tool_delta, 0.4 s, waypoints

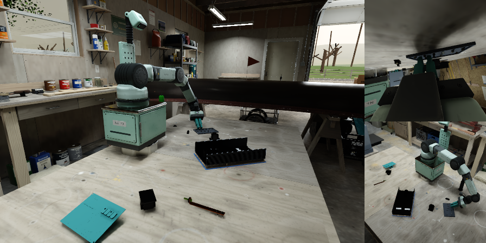R 124 394 1317, 18 63 -76, 97 -1 22, 11. Camera 418, 0 26 97, 100 -1 0

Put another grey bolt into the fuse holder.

R502500502500500500499
